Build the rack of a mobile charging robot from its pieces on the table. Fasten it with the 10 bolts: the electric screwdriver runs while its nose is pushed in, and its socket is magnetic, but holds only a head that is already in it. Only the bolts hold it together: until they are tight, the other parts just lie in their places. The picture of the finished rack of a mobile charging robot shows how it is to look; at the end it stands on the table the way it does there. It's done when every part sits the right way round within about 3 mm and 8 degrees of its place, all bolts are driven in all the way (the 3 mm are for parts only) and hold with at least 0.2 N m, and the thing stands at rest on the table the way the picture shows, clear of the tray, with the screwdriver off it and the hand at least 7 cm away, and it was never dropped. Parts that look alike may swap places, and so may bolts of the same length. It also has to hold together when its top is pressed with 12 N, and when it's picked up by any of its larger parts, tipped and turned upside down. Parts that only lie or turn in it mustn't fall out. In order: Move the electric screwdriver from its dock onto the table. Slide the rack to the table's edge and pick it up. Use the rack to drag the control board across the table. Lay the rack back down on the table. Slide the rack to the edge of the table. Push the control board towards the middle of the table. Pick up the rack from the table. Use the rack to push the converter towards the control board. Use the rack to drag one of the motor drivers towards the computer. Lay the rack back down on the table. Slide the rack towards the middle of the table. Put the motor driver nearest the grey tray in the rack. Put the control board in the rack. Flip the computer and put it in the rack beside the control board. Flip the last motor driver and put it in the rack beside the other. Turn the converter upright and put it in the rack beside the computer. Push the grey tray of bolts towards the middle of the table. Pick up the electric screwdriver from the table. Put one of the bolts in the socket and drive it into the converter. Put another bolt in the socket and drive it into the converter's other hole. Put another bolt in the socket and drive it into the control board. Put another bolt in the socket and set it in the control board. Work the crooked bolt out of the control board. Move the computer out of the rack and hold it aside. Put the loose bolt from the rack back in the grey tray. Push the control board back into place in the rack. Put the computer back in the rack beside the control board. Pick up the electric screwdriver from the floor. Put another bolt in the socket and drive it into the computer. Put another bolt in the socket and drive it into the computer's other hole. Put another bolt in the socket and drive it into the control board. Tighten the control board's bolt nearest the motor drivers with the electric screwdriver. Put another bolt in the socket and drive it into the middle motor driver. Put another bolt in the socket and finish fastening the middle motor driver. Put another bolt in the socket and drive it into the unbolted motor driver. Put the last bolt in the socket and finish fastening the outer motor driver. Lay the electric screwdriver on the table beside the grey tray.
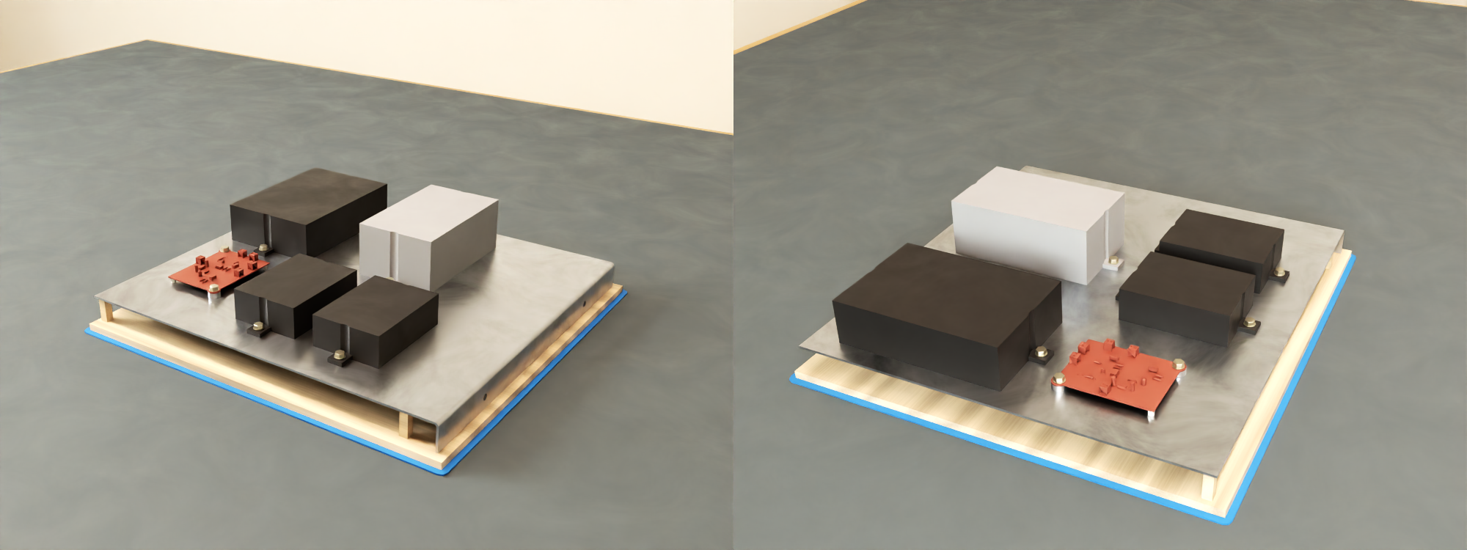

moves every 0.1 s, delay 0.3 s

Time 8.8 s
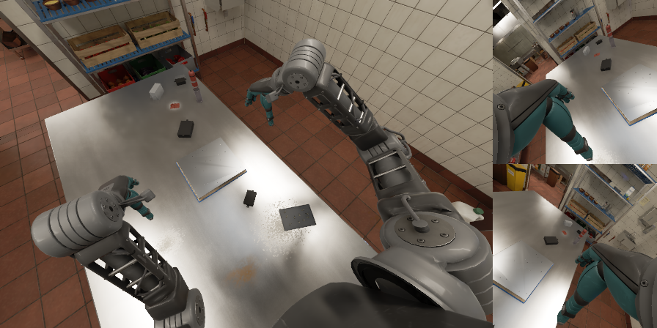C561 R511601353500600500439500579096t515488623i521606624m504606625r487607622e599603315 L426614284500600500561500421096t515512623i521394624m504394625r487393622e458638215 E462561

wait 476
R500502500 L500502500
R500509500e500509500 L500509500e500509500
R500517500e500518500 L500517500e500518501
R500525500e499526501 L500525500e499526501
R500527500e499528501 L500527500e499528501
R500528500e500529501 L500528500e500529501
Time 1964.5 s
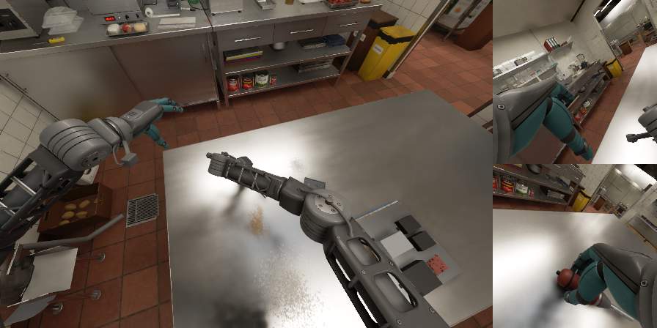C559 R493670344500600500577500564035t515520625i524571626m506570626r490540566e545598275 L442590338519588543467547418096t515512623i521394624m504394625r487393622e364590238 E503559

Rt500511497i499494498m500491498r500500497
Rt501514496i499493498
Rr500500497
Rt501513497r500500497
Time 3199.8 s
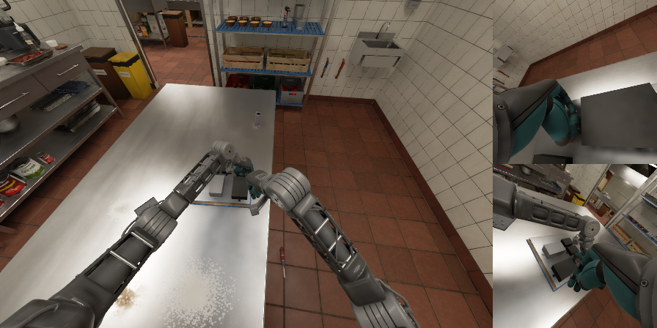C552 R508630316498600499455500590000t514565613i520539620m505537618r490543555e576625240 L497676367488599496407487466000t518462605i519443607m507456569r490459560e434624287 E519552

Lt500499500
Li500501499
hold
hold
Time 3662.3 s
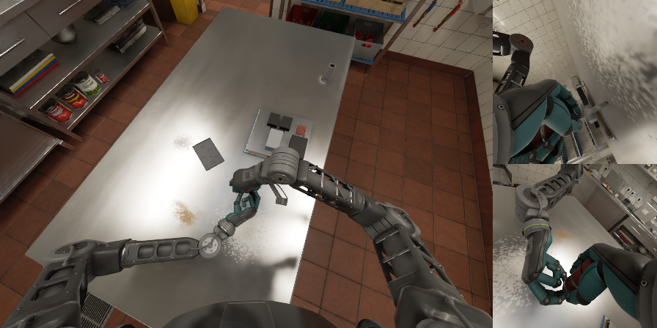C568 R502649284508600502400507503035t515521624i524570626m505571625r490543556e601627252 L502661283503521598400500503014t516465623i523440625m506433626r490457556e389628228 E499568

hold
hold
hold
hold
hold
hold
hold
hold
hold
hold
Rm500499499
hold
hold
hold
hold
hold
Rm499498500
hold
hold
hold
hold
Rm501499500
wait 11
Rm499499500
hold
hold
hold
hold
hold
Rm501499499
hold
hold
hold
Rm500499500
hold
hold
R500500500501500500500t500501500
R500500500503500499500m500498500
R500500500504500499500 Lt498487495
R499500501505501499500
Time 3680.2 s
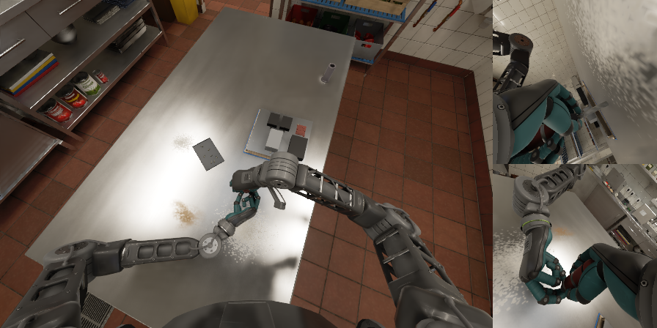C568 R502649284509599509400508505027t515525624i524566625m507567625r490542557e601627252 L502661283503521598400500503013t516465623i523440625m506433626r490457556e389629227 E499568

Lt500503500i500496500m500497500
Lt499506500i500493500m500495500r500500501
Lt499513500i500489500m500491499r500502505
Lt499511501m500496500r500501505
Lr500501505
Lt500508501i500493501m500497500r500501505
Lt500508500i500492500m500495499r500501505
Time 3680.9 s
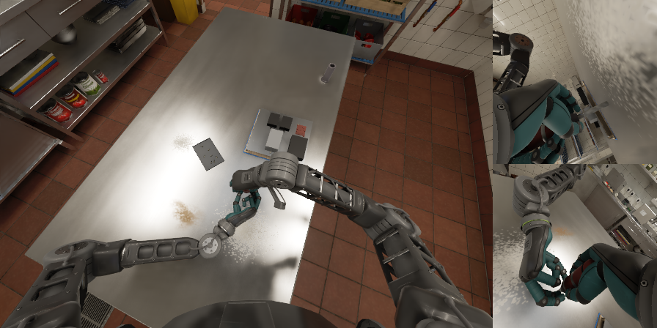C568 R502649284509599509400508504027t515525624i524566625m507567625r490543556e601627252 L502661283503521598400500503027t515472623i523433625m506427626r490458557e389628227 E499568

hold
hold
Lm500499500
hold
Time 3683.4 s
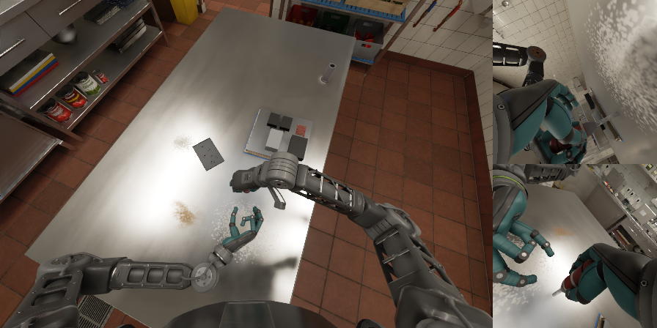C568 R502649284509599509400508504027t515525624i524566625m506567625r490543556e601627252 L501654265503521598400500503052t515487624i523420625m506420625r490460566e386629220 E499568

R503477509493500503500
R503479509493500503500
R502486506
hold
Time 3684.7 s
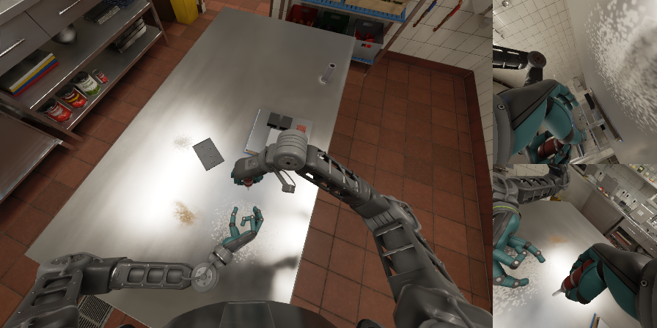C568 R503638288505600498400505504027t515525624i523566625m506567625r490543556e600623257 L501654265503521598400500503052t515487624i523420625m506420625r490460566e386629220 E499568

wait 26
Rt502531489
hold
Rt503531489
hold
hold
hold
hold
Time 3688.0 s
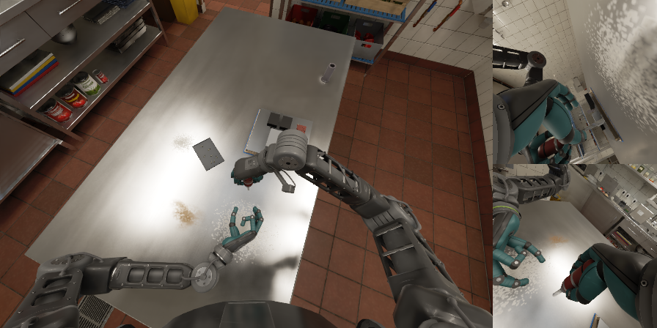C568 R503638288505600498400505504027t514525624i523566625m506567625r490543556e600624257 L501654265503521598400500503052t515487624i523420625m506420625r490460566e386629220 E499568

hold
hold
hold
hold
hold
hold
hold
Rt504531489
hold
hold
hold
hold
hold
hold
hold
hold
hold
hold
hold
hold
hold
hold
Rt504531489
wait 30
E500498
E502484
E504467
E505458
E504466
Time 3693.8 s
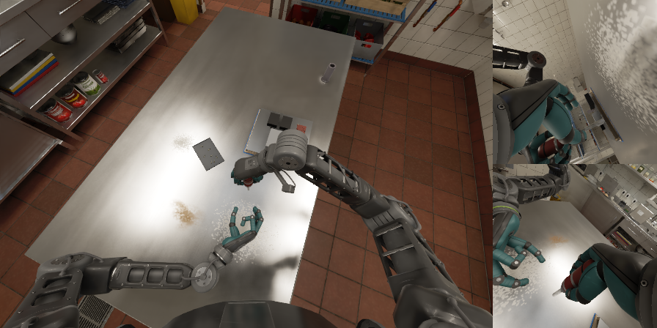C568 R503638288505600498400505504027t515525624i523566625m506567625r490543556e600624257 L501654265503521598400500503052t515487624i523420625m506420625r490460566e386629220 E499568

hold
hold
hold
hold
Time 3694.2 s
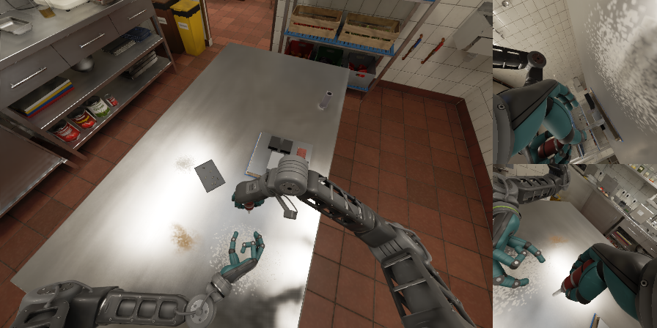C560 R504636286505600498400505506027t515525624i523566625m506567625r490543556e600622254 L502652264505521598400500505052t515487624i523420625m506420625r490460566e386627221 E500560

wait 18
Rt505531489
hold
Rt504531489
hold
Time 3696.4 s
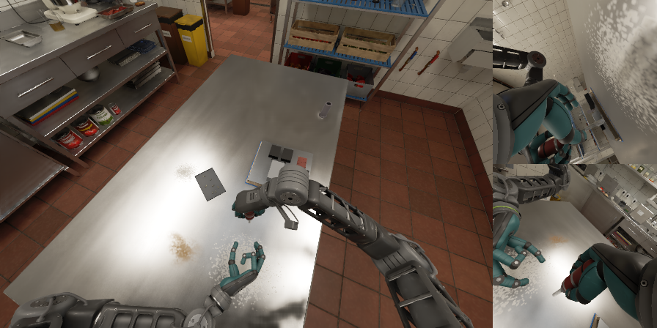C558 R502635287505600498400505506027t515525624i523566625m506567625r490543556e599621255 L500652265505521598400500505052t515487624i523420625m506420625r490460566e384626222 E500558

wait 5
Rt503531489
hold
Rm500487495
hold
hold
Rt502531489m499487495
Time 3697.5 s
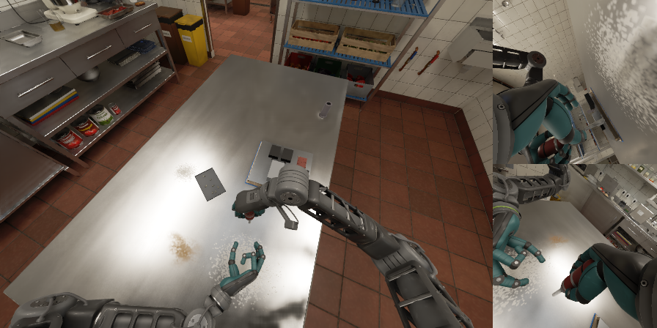C558 R502635287505600498400505506027t516524624i523566625m506567625r490543556e599621255 L500652265505521598400500505052t515487624i523420625m506420625r490460566e384626222 E500558

Ri499485495
hold
hold
hold
hold
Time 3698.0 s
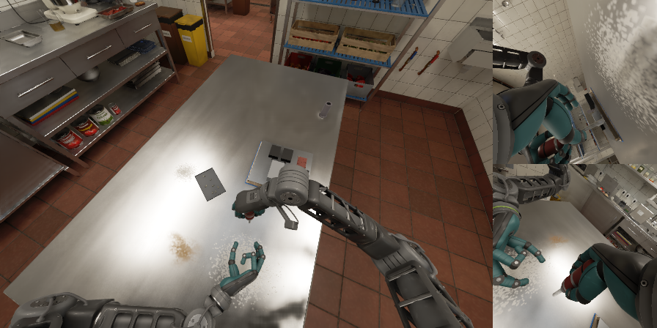C558 R502635287505600498400505506027t515525624i524566625m505567625r490543556e599621255 L500652265505521598400500505052t515487624i523420625m506420625r490460566e384626222 E500558

Rt504531489
hold
hold
Ri497485495
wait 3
L499500501
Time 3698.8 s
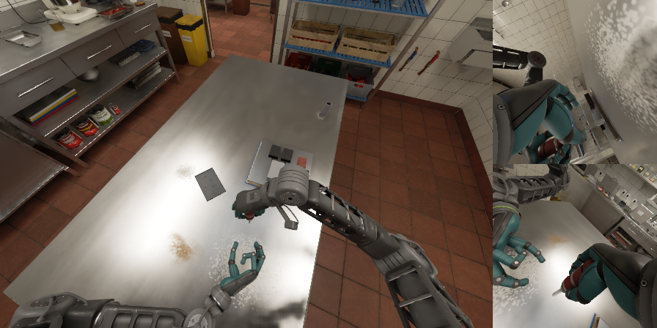C558 R502635287505600498400505506027t515525624i524566625m505567625r490543556e599621255 L500652265505521598400500505052t515487624i523420625m506420625r490460566e384626222 E500558

L494499506497497498500
L488498513494494496500
R499499500 L481498520492491493500
L476498524490489492500
L474498527489488491500
L474498528488488491500
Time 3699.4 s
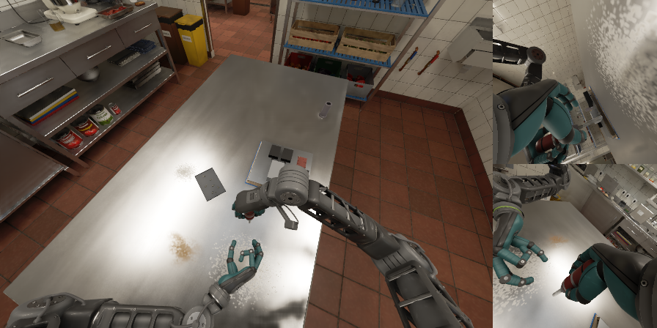C558 R502635287505600498400505506027t515525624i524566625m505567625r490543556e599621255 L498651267502525597400503501052t515487624i523420625m506420625r490460566e383625222 E500558

L474498529488487490500
L475498529488487491500
L476499529489488491500
L478499530489488491500e493488509
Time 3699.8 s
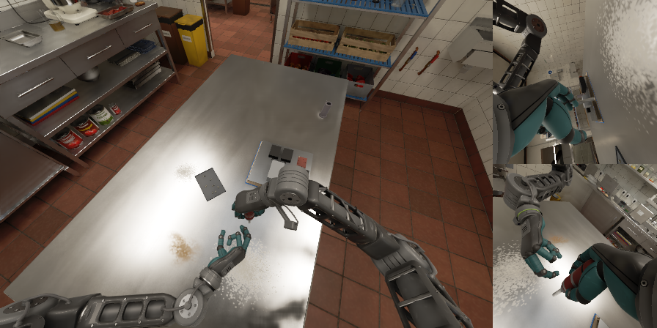C558 R502635287505600498400505506027t515525624i524566625m505567625r490543556e599621255 L487651277491540591402514484052t515487624i523420625m506420625r490460566e378620222 E500558

L479500531489487491500
L480500531488487491500
R502498503500503500500 L483501527488488490500
R502498505500508500500 L485501524488488490500t500499500
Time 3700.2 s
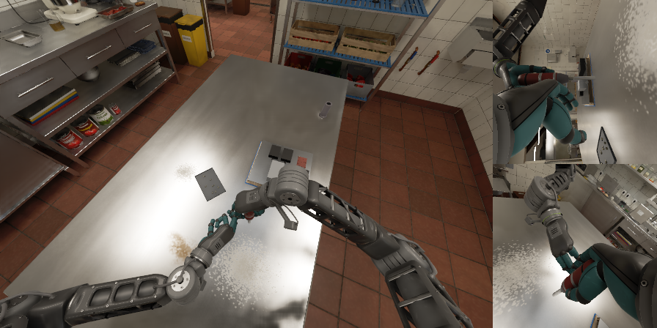C558 R502635287505600498400505506027t515525624i524566625m505567625r490543556e599621255 L477652289482556581409522464052t515487624i523420625m506420625r490460566e375615224 E500558

R503498507501512500500 L487501522489488491500
R504497509501514500500 L487501522489488491500
R505497510500515500500 L487501522488487491500
R504497510500515501500 L488502523488487491500t500498500i500501500
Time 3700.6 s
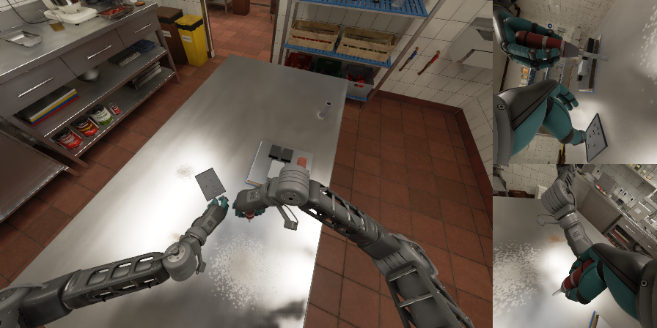C558 R503635288505600498401505511027t515525624i524566625m505567625r490543556e599621254 L469652300478572566421526445052t515487624i523420625m506420625r490460566e374612227 E500558

R504497510500516501500 L489502523488488491500t500500501m500501500
R504497510501516500500i497484495 L490502523489488491500t500498500e504497512
R504497510501515500500 L489502523489488491500t500501500
R504497510500515500500 L489503524489488491500
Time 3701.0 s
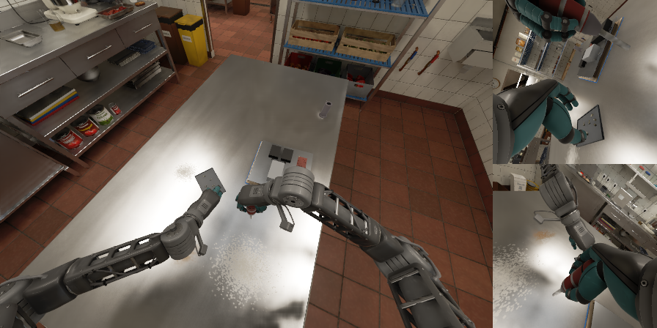C558 R504634292504600498405504531027t515525624i524566625m505567625r490543556e600621253 L464653308477584549436525427051t515486624i523420625m506420625r490460566e375612231 E500558

R504497509500516500500 L489504524488488490500t500501500
R504497509500515500500 L490504524488487490500t500498500
R504497509501515500500 L489504525488487491500t500499500
R504497509501515500500 L489504524489488491500
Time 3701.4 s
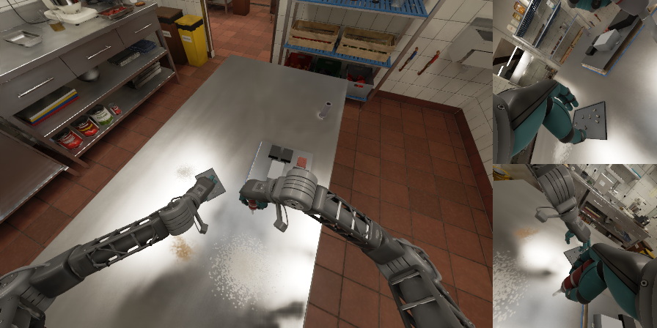C558 R506634296503600497414504551027t515525624i524566625m505567625r490543556e600622252 L460655317482594530453519414050t515485624i523421625m506421625r490460566e377611236 E500558

R504497509500515500500 L490503523490489491500
R503497508500514501500m501487495 L491504520491490492500t500499500
R502497507500511500500 L494502515493493495500t500501500i500501500m500501500
R502498504500507500500 L496501509496495497500t500501500
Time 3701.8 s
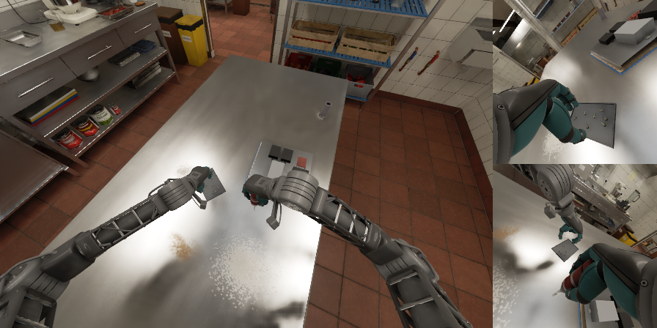C558 R508633300502600497428503569027t515525624i524566625m505567625r490543556e599623252 L456657326492599512471509405049t515485624i523421625m506421625r490460566e380612241 E500558

L498501504t500501500
hold
R500499500 L501500500500500500500
hold
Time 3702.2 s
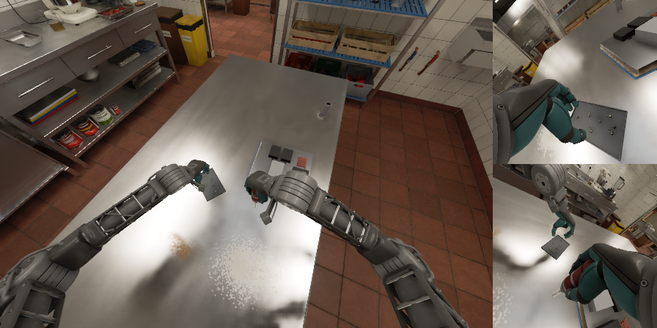C558 R509632303501600497439503580027t515524624i524566625m507567625r490543556e598623252 L453658332500600501482501402048t515485624i523421625m506421625r490460566e383613244 E500558

hold
hold
hold
L500500500
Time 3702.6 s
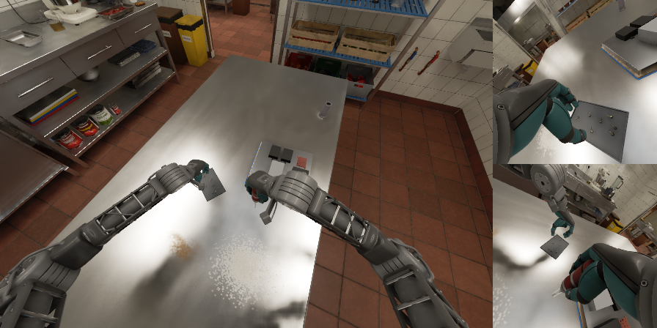C558 R509632303501600497440503580027t515524624i524566625m507567625r490543556e598623252 L453658333500600500483500401048t515485624i523422625m506422625r490460566e383613244 E500558

Rm499487495 Lt500502500i500497501m500503499
Lt500510501i498489502m499519490
Lt500516501i495479500m499528474
Rt504531489 Lt501521499i494481499m500527460
Lt500516498i494488498m500514465
Lt500511498i498493498m500506479
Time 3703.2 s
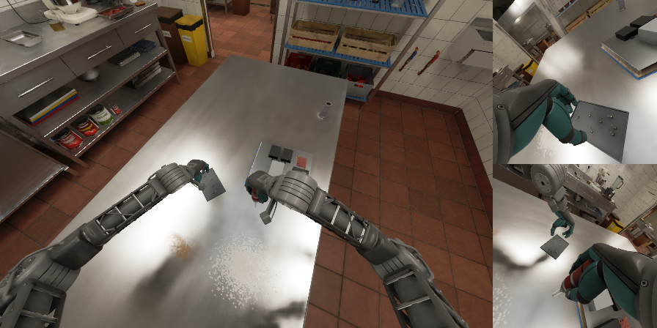C558 R509632303501600497440503580027t515524624i524566625m506567625r490543556e598623252 L453658332500600500483500401052t515491625i522414627m506434619r490460566e383613244 E500558

Li498496499m501502491
Lm501501495
hold
hold
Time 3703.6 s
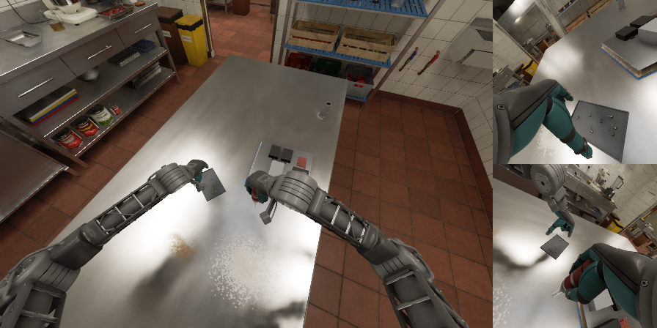C558 R509632303501600497440503580027t515524624i524566625m506567625r490543556e598623252 L453659332500600500483500401070t515511623i517396625m505456578r490460566e383613244 E500558

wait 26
Ri497484494
hold
hold
hold
Rt505531489
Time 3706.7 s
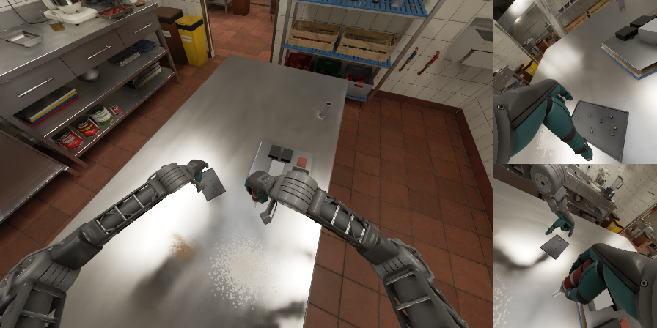C558 R509632303501600497440503580027t515524624i524566625m506567625r490543556e598623252 L453659332500600500483500401072t515512623i515394624m506456574r490460566e383613244 E500558

hold
hold
Rt503531488
hold
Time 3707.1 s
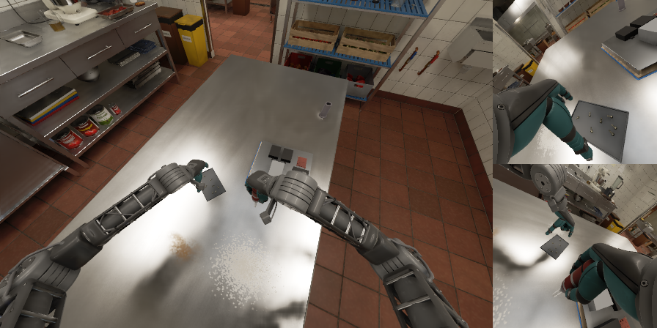C558 R509632303501600497440503580027t515524624i523566625m506567625r490543556e598623252 L453659332500600500483500401072t515512623i515394624m506456574r490460566e383613244 E500558

hold
Rt502531489
hold
hold
hold
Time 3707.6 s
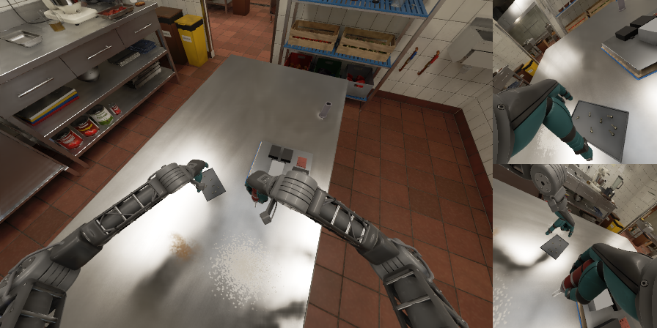C558 R509632303501600497440503580027t516525624i523567625m506567625r490543556e598623252 L453659332500600500483500401072t515512623i515394624m506456574r490460566e383613244 E500558

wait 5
Rt502531489
hold
hold
hold
hold
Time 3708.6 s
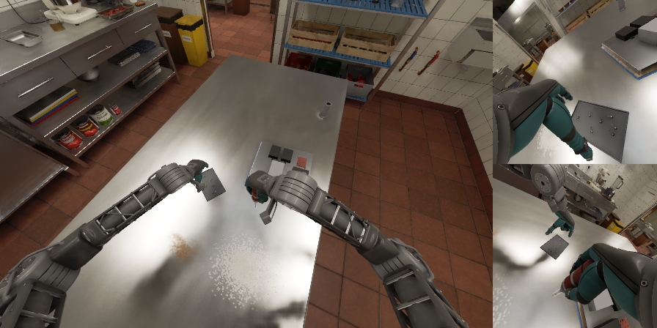C558 R509632303501600497440503580027t515525624i523566625m506567625r490543556e598623252 L453659332500600500483500401072t515512623i515394624m506456574r490460566e383613244 E500558

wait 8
Ri499484495
hold
Ri498484495
hold
hold
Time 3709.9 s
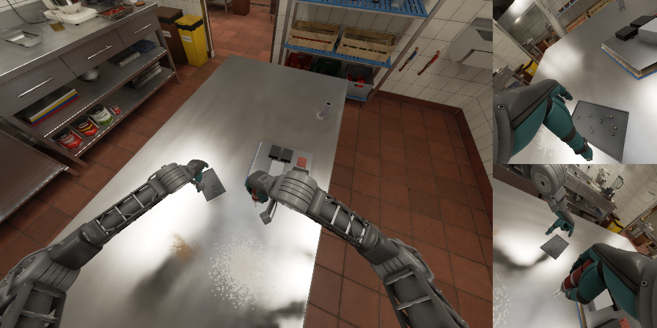C558 R509632303501600497440503580027t515525624i523566625m506567625r490543556e598623252 L453659332500600500483500401072t515512623i515394624m506456574r490460566e383613244 E500558

hold
hold
hold
hold
hold
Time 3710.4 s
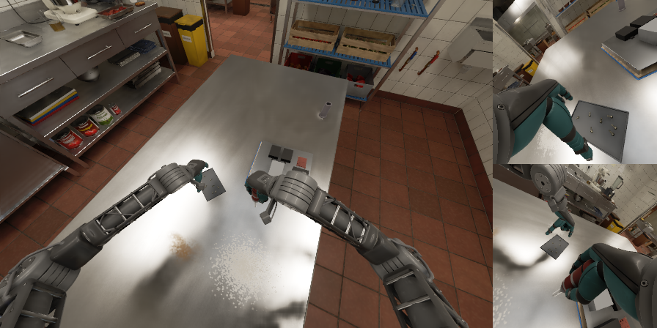C558 R509632303501600497440503580027t515525624i524566625m506567625r490543556e598623252 L453659332500600500483500401072t515512623i515394624m506456574r490460566e383613244 E500558

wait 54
Lt500497501i500506502
L500500499500497500500t500489501i500518498
L501500498500493500500
L502500497500487500500t500488499i500512492
L503501497500483500500t500491495i501512484
L503502496500481500500t500489489i501511487e510508504
L503501496501480500500t501488484i501510492
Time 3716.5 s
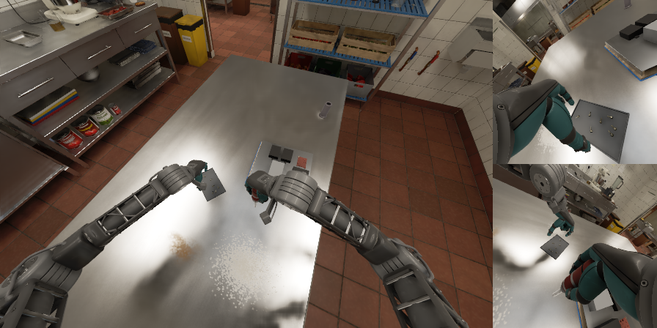C558 R509632303501600497440503580027t515525624i524566625m506567625r490543556e598623252 L453658332500600500489500401052t515501624i515412622m506456574r490460566e384613244 E500558

L502501496501480501500t501489487i501509498
L503502497501481501500t501488493i501512500
L503504497500481500500t501490498i502512500
L503504497500480500500t501489499i501505500
